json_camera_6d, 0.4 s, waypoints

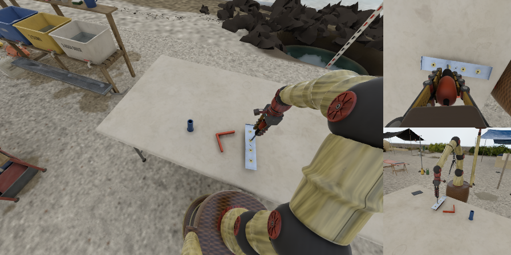R 382 16 817, -1 52 86, 0 86 -52, 31. Base. Camera 869, 0 -53 -85
{"arm": {"position": [0.382, 0.016, 0.817], "rotation": [1.000, 0.001, 0.009, 0.003, 0.857, -0.515], "gripper": 0.031}, "base": [0.000, 0.000, 0.000]}

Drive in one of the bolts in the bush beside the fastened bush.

{"arm": {"position": [0.381, 0.018, 0.819], "rotation": [1.000, 0.000, 0.007, 0.003, 0.858, -0.514], "gripper": 0.015}, "base": [0.000, 0.000, 0.000]}
